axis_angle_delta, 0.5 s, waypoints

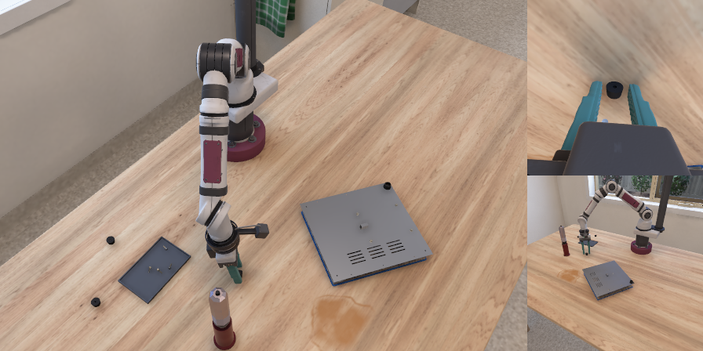R 287 -332 21, 12 10 -99, -64 77 0, 29. Camera 638 -694 986, -39 50 -77, 78 62 1

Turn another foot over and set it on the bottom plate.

position: 1.0 0.7 -0.5; rotation: -0.65 0.76 0.02 32.3
